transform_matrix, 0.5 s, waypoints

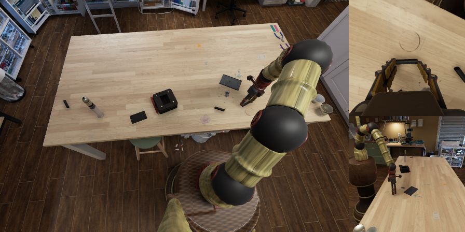R 533 -364 30, -1 0 -100, -40 92 0, 66. Base. Camera 39 181 970, 41 -4 -91, -9 -100 0
matrix: -0.916 -0.402 -0.007 0.533 -0.402 0.916 -0.002 -0.364 0.007 0.001 -1.000 0.030; gripper: 0.066
base: 0.000 0.000 0.000

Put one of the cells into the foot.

matrix: -0.909 -0.418 -0.007 0.534 -0.418 0.909 0.003 -0.355 0.005 0.005 -1.000 0.064; gripper: 0.057
